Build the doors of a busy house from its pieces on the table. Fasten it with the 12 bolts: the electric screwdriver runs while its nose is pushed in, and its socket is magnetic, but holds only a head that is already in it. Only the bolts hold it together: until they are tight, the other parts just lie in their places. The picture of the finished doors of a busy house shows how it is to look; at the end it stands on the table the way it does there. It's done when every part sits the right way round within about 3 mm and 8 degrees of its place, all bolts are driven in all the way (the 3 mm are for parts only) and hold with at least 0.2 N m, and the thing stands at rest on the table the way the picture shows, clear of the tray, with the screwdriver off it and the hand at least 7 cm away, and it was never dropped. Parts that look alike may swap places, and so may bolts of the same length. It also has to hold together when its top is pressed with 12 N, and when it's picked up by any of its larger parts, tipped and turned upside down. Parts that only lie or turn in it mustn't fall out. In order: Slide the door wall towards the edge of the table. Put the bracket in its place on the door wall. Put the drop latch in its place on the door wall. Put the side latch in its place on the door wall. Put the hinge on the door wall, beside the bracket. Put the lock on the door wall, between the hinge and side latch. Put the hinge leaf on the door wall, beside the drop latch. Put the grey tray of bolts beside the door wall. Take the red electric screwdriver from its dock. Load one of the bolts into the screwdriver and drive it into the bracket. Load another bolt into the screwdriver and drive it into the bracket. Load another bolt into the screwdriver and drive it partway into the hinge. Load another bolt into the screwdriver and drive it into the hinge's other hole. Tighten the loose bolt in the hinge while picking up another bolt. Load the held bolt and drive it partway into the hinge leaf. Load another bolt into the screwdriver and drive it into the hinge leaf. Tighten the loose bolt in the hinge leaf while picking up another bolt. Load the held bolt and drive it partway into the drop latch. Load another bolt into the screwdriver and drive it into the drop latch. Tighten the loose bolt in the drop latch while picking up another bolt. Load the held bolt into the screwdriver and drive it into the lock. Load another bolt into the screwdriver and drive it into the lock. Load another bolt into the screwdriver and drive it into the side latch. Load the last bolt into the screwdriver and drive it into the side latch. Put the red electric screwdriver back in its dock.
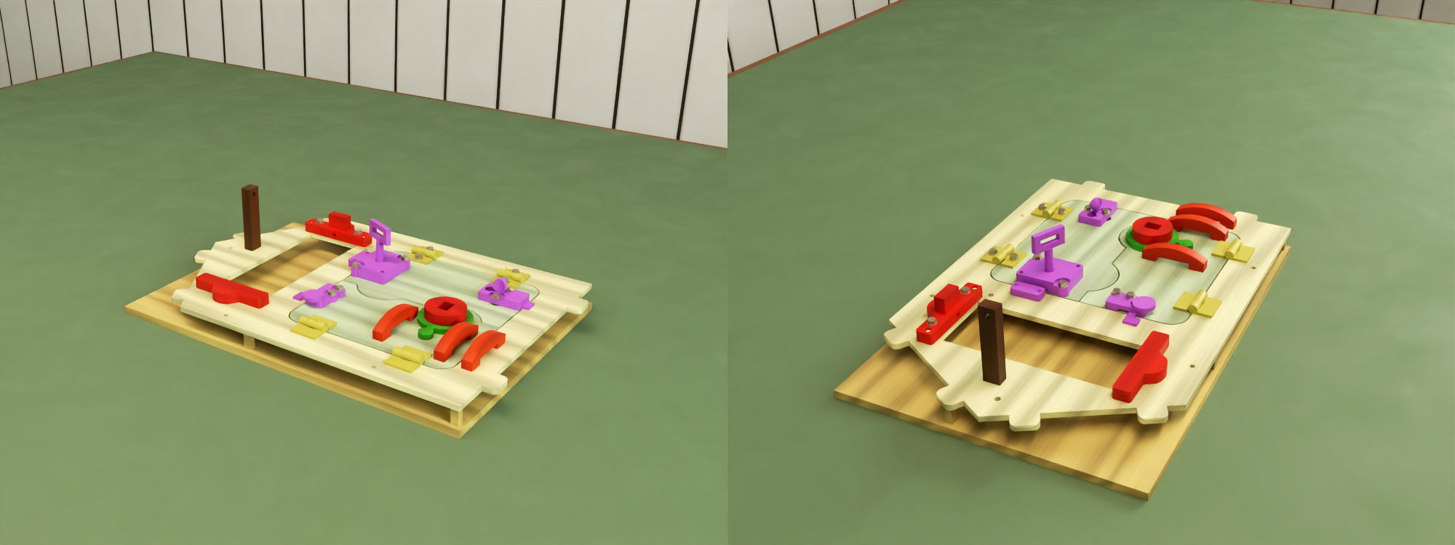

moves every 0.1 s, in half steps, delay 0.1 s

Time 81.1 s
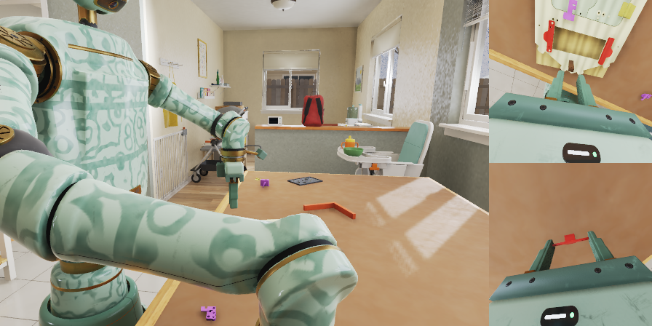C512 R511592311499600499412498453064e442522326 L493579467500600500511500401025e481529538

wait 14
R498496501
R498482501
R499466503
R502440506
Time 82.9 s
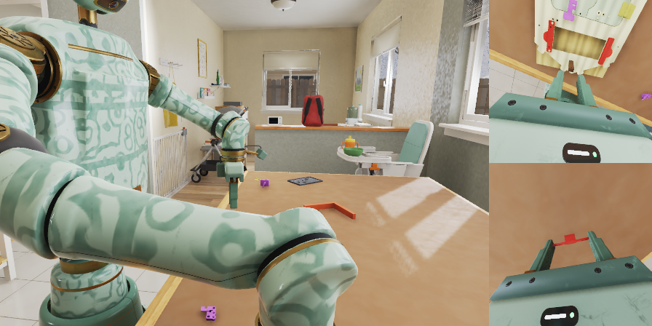C512 R511590311499600499412499453064e441521325 L493579467500600500511500401025e481529538

R501418509
R499400510
R498392511
R498390511
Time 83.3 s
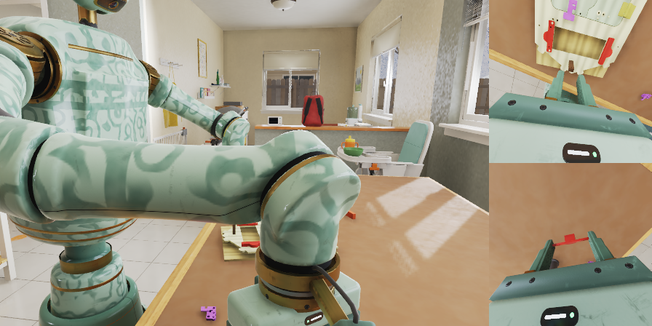C512 R511573313500600498412499453064e439515321 L493579467500600500511500401025e481529538

R498390511
R501390512
R500390514501502502500
R500404524504512499500
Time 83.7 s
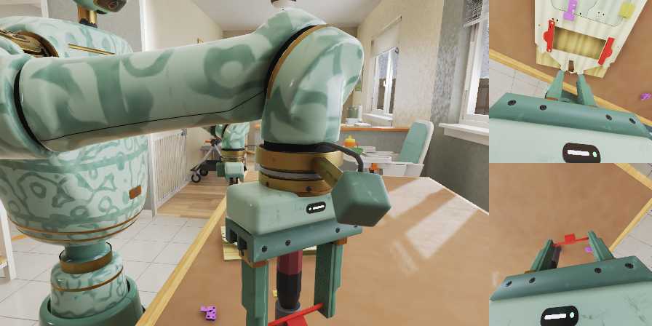C512 R511550315499600499412499453064e439506319 L493579467500600500511500401025e481529538

R497424538512524497500
R494452559521546496500
R494472581531564496500
R494488595538576499500
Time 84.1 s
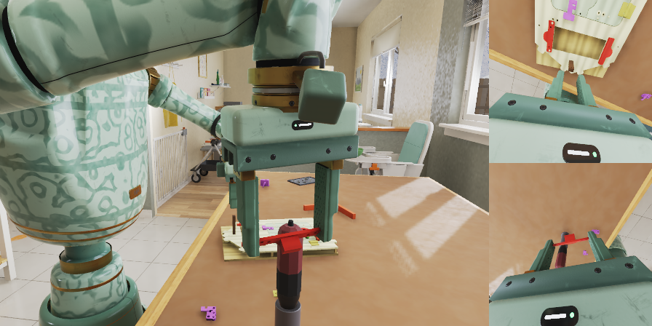C512 R511537325503600508403505475064e438499317 L493579467500600500511500401025e481529538

R495496600542580501500
R497500600545580506500
R497498600548578511500
R497494600551578514500
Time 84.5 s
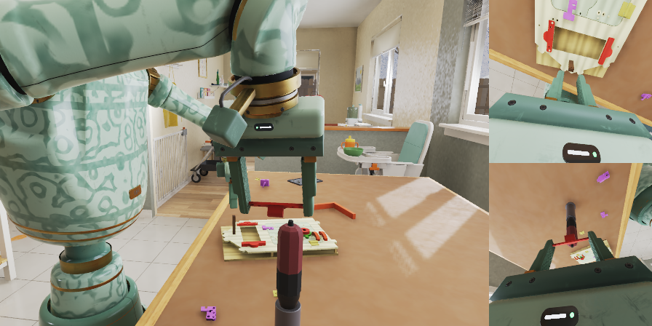C512 R510536344513594532405502532064e433499315 L493579467500600500511500401025e481529538

R496492602553576518500
R496490602554572524500
R499490602558568529500e485506496
R499490602558564533500
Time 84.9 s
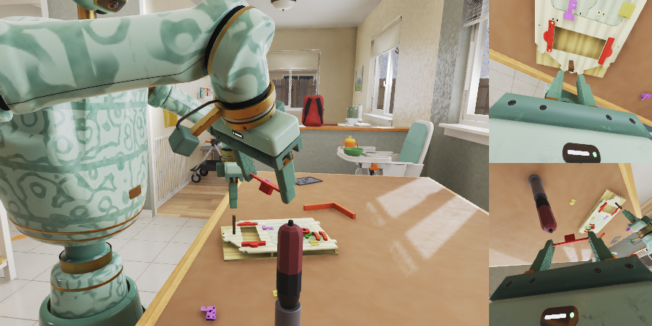C512 R510535367525578557441465573064e428502313 L493579467500600500511500401025e481529538

R497490600561562536500
R496490602563558540500
R497490600565552543500
R497490600566548548500
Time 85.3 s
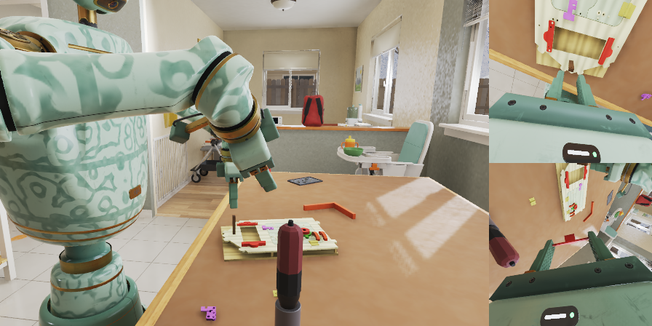C512 R509533385533560573481429568064e427504313 L493579467500600500511500401025e481529538

R496492599567544549500
R494490598566538552500
R492490597567532554500
R492490597569526557500 L500496500497502499500
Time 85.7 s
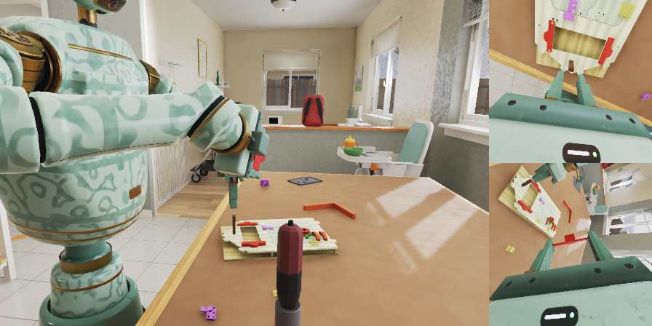C512 R508532406538536585527408527064e429510315 L493579467500600500511500401025e481529538

R492494597569522557500 L504492499492506498500
R494500591566518555500 L511484495482518495500
R494510581559512549500 L519474489469528490495
R496536563543508536500 L528464484457540483500
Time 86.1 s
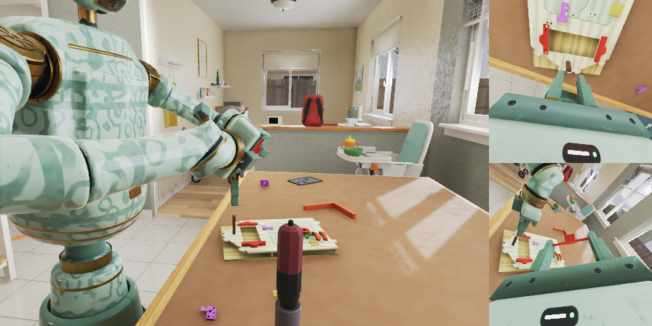C512 R506532427542507591565428476064e435525324 L495576466503599487500487401020e477530543

R497564545527504523500 L534456482448546477500
R498588530514502510500 L534450479446548469500
R499602520e466580554 L534446479445548465500
R499606517 L533446481447544461500
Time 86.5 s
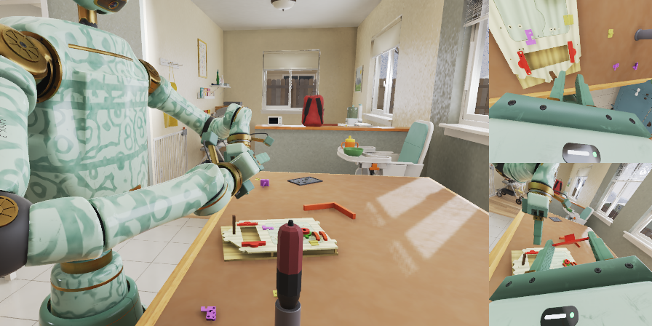C512 R506548434543499590571439466064e430544336 L502566462510586450462457418020e467533553

R501600519 L532450479451540459500e447522526
R505580526498500501500 L527466475459530465500
R511556534 L522486471471520474500
R518530541 L515508466483510485500
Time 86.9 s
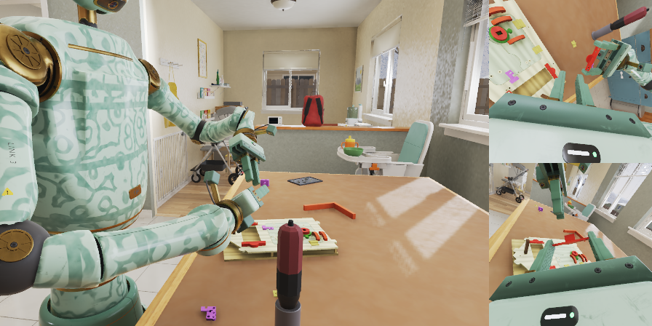C512 R507564438543499590571439466064e427552344 L507559458514567427437449441020e460536556

R519512543 L512522463
R516502535 L506522469
R508500523 L503516479
R503498512 L501508490
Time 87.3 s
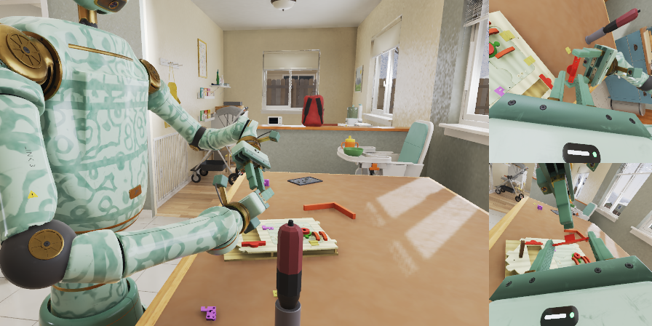C512 R511567446543500590571439466064e431555352 L510563451515562423433449446020e459542551

hold
hold
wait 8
L499500498
L499502496499500498500
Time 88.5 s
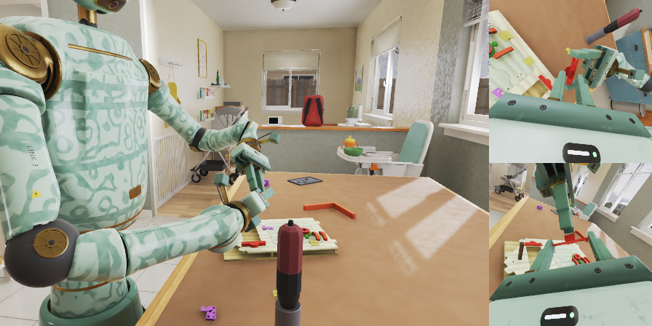C512 R511567447543500590571439466064e432555353 L510564450515562423433449446020e460542550

L500504493498500497500
L502508489498498497500
L503510486
L501508487
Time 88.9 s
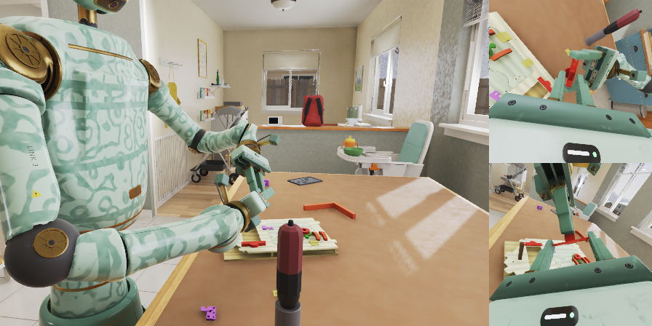C512 R511567447543500590571439466064e432555353 L510565448517561423433450446020e459544548

hold
L499500498
L500500500501500497480
hold
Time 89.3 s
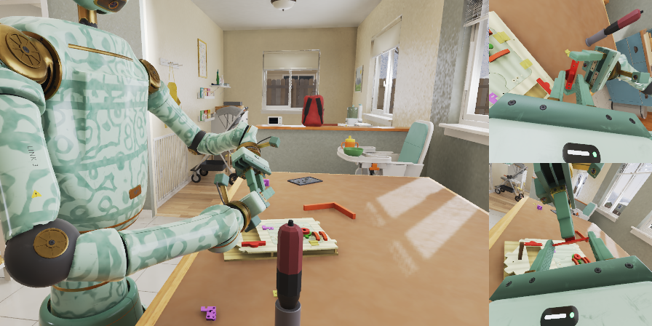C512 R511567447543500590571439466064e432555353 L510566447517561423432450446020e459545547

L500500500500500500500
hold
hold
hold
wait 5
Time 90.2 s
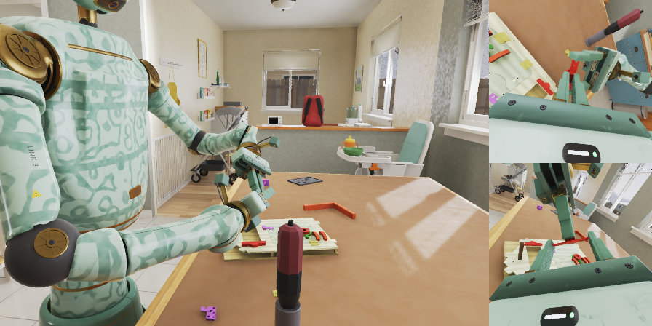C512 R511567447543500590572439466064e432555353 L510566447517561423432450446007e459545547

hold
R499500498500500500514
R499500498500500500508
hold
hold
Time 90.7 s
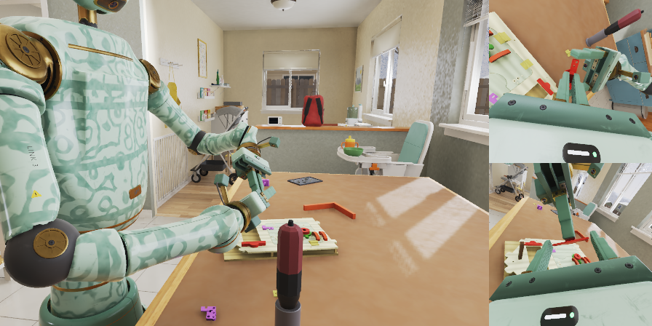C512 R511567447543500590572439466072e432555353 L510566447517561423432450446007e459545547

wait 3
R497498495
R491498487
R484498472
R479498461
R480498460
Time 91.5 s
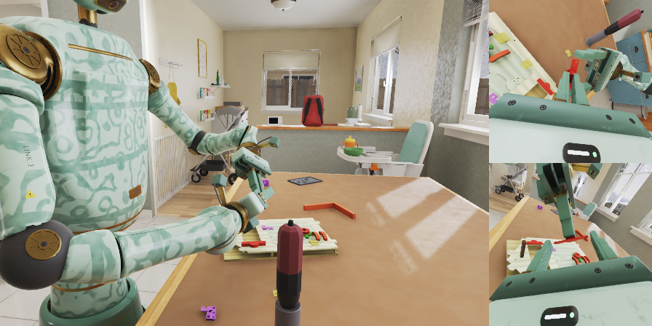C512 R509567444543500590571439466072e430555351 L510566447517561423432450446007e459545547

R485498467
R491498482
R496500493
hold
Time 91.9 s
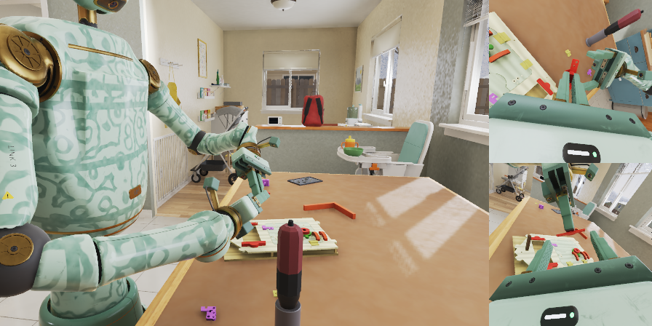C512 R506567437543500590572439466072e425554346 L510566447517561423432450446007e459545547

hold
hold
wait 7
R498498497 L498500504502498503500
R494498487 L496506512508494509500
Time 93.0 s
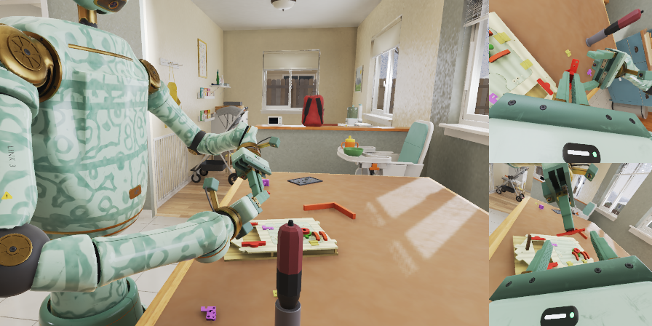C512 R506567437543500590572439466072e425554346 L510566447517561423432450446007e459545547

R487500473495500496500e480496485 L493516529519486518500
R481504457484498487500 L488526547532476529500
R478508445468496478500 L486532562542466537500
R478512438452494465500 L486536569549460541500
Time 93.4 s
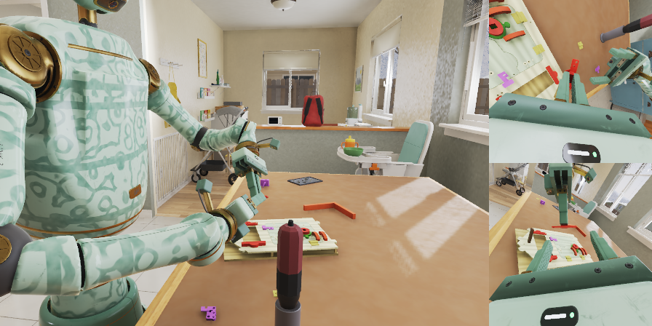C512 R503567431543505590568432471072e422553342 L509570454516575436448451430007e461542549

R477516433439488456500 L485538575553456539500
R476520432434482452500 L485536578555452535500
R478518431433478454500 L483536579554452531500
R478518431434472455500 L485538578550454524500
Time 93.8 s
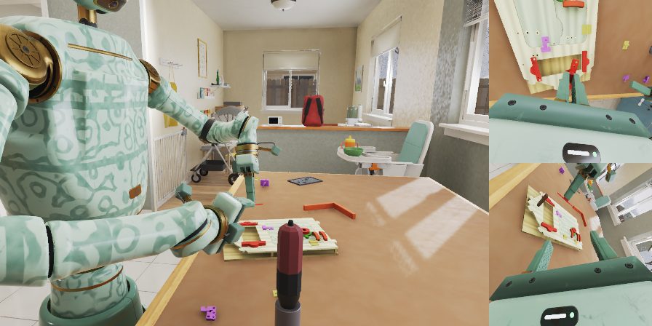C512 R498571417540530586544411511072e421540328 L506578470508596472486473405007e468534550

R478518428435466457484 L485544568543462517500
R478516431434460460500 L490550553529476512500
R476514432436456461484 L493552533516488506500
R477512429438452465500 L497548517e485524496
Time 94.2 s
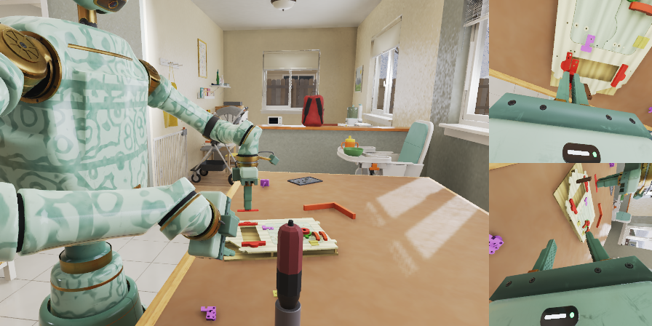C512 R494574402533558574507420559045e420527319 L504587482500600498510498401007e472531548

R477514426438448469500 L496538505
R477514426441444472500 L498524501
R477514426443438476500 L500512500
R475514423444436482500
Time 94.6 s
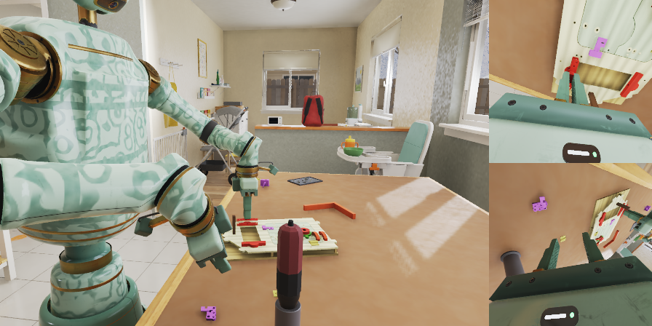C512 R490576387524580555465455582045e419519315 L503594483500600500511500401007e470535548

R473514424445432486500
R473512424448430491500
R474510426452428496500 L500500500
R474510426452426501500
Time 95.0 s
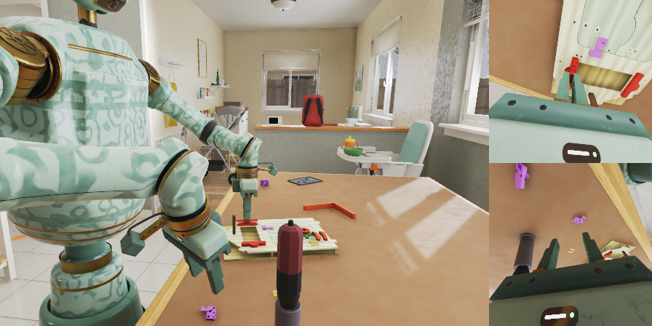C512 R485579371512595530425489565045e419515313 L503595483500600500511500401007e469536547

R475514427457430505500
R478518431464438507500
R481522443474454508500
R486522461484472506500
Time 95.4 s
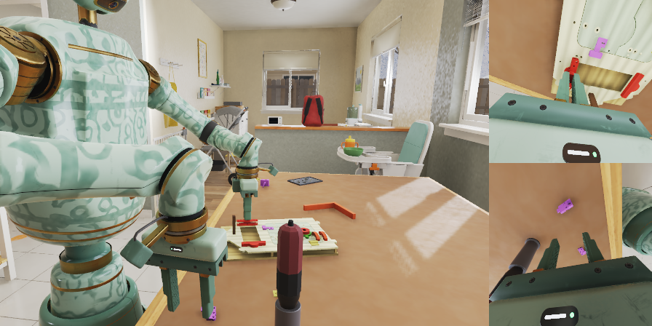C512 R480582355501600504402500522045e420513313 L503595483500600500511500401007e469536547

R491518479492486503500
R496508491
R497502499
R498500501
